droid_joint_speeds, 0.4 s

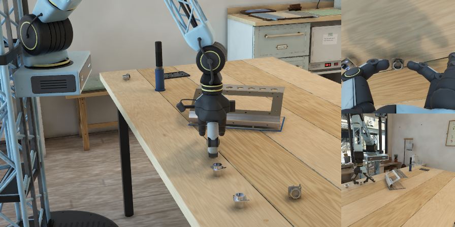R joints 43 41 14 113 -21 28 -97, 574 -313 20, 0 0 -100, 10 99 0, 42, tips 0 -34 158, 30 124 157, 0 32 160, -30 124 157. Torso joints 459. Camera 408 -1680 579, 3 95 -31, 100 -4 -3

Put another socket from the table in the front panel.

[0.00, 0.00, 0.00, 0.00, 0.00, 0.00, 0.00, 0.80, 0.000, 0.016, -0.002, 0.000, 0.000, 0.000, 0.000, -0.019, 0.000, 0.000, 0.000, 0.000, 0.000]
